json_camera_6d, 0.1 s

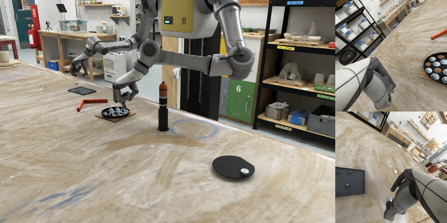R -560 -223 1728, -2 94 34, -97 6 -25, 17, tips 16 28 123, 17 74 123, 7 47 80, -11 43 71. L -169 -23 1066, -1 94 35, 92 -12 36, 0, tips 22 -48 87, 19 -51 134, 7 -48 80, -11 -43 71. Base. Camera 457, 1 -94 -35
{"right": {"position": [-0.560, -0.223, 1.728], "rotation": [0.254, 0.338, -0.906, -0.967, 0.064, -0.247], "gripper": 0.017, "thumb": [0.016, 0.028, 0.123], "index": [0.017, 0.074, 0.123], "middle": [0.007, 0.047, 0.080], "ring": [-0.011, 0.043, 0.071]}, "left": {"position": [-0.169, -0.023, 1.066], "rotation": [-0.382, -0.324, 0.866, 0.924, -0.125, 0.361], "gripper": 0.000, "thumb": [0.022, -0.048, 0.087], "index": [0.019, -0.051, 0.134], "middle": [0.007, -0.048, 0.080], "ring": [-0.011, -0.043, 0.071]}, "base": [0.000, 0.000, 0.000]}

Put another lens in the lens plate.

{"right": {"position": [-0.568, -0.213, 1.741], "rotation": [0.226, 0.340, -0.913, -0.974, 0.058, -0.220], "gripper": 0.017, "thumb": [0.016, 0.027, 0.123], "index": [0.017, 0.073, 0.123], "middle": [0.007, 0.047, 0.080], "ring": [-0.011, 0.044, 0.072]}, "left": {"position": [-0.169, -0.023, 1.066], "rotation": [-0.382, -0.325, 0.865, 0.924, -0.125, 0.361], "gripper": 0.000, "thumb": [0.022, -0.048, 0.087], "index": [0.018, -0.052, 0.135], "middle": [0.007, -0.047, 0.080], "ring": [-0.010, -0.043, 0.071]}, "base": [0.000, 0.000, 0.000]}
